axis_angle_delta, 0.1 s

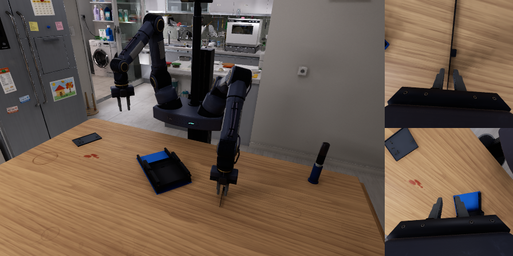R 399 -236 260, 0 0 -100, -71 71 0, 31. L 553 361 28, -1 0 -100, -14 99 0, 21. Base. Camera 1300 501 723, -83 -32 -46, -37 93 3

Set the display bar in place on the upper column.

right position: 0.0 0.0 0.0
left position: 0.1 0.0 -1.0; rotation: 0.19 -0.35 0.92 0.2
base: 0.0 0.0 0.0
